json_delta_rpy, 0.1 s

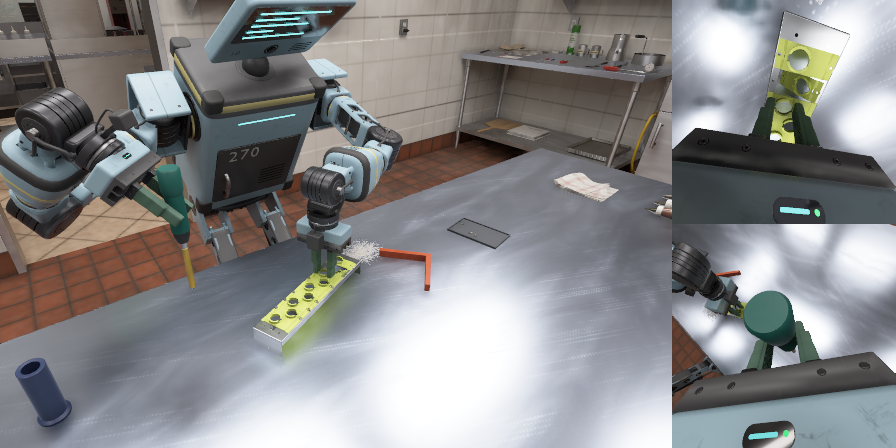R 545 -357 304, 47 55 -69, 76 -64 0, 29. L 530 -70 58, -1 0 -100, 91 41 -1, 26. Base. Camera 1145 -492 601, -70 52 -49, 60 80 0

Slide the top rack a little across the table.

{"right": {"grip": 0.00}, "left": {"position": {"x": 2.7, "y": 1.3, "z": 0.0}, "grip": 0.18}}
